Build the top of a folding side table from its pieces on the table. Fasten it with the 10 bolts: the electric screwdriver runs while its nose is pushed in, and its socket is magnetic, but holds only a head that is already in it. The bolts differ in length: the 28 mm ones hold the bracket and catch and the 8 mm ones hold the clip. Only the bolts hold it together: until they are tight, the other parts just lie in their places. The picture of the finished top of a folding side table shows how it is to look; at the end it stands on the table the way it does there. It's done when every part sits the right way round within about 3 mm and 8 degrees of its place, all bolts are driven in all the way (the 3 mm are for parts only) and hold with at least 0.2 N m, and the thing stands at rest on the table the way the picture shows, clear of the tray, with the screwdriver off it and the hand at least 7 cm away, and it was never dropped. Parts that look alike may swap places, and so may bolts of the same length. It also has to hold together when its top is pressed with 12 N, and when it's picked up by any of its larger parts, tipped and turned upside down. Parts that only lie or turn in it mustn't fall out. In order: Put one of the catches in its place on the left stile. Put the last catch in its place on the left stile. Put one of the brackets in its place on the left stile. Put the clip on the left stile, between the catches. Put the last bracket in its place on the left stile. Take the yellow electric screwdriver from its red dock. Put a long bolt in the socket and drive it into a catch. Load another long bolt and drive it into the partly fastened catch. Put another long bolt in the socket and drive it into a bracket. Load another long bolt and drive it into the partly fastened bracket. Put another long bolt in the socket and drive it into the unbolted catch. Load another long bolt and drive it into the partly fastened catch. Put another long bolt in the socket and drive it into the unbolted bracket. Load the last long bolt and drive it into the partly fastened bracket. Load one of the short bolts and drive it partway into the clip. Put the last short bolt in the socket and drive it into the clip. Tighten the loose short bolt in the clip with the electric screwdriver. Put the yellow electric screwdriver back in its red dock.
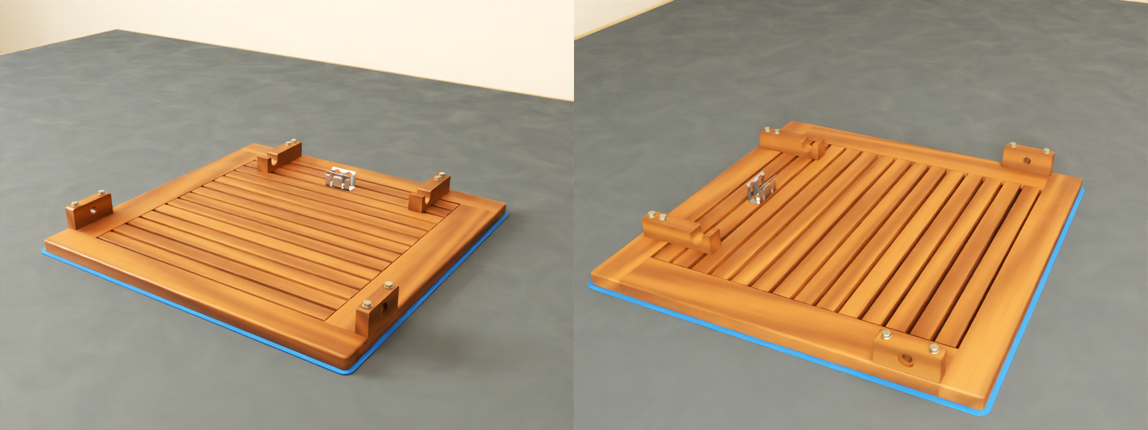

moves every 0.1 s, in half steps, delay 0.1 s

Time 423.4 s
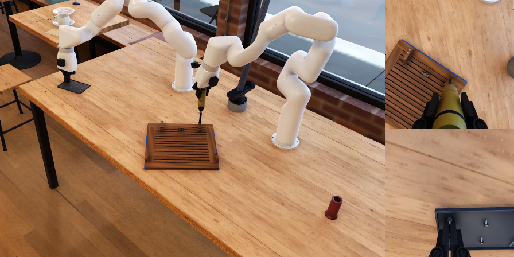C537 R343778713493599484591500458002e441670711 L522733625485597520581501559033e632642616

L499502498
L500502500
hold
L501502502
hold
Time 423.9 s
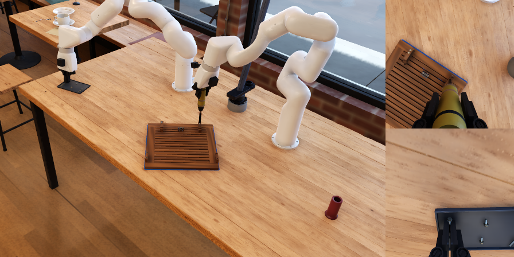C537 R343778713493598484591500458002e441670711 L521733625485597520581501559033e632642616

hold
hold
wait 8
L500498500
L501496502
L500494500
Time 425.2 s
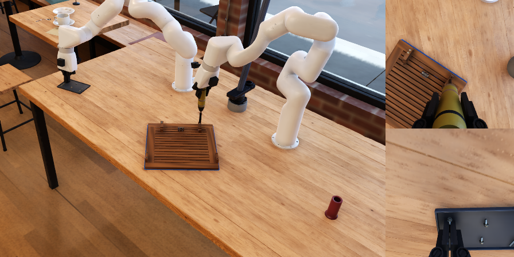C537 R343778713493599484591500458002e441670711 L522733625485597519581501559033e632642616

hold
L497496499
L497500499
L500502500
L500502500
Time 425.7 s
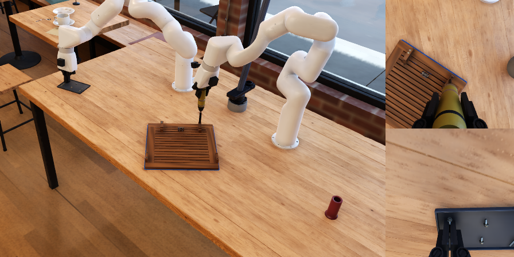C537 R343778713493599484591500458002e441670711 L521733625485597520581501559033e632642616

hold
hold
hold
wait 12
R500496500 L500502500
R500486500 L500506500
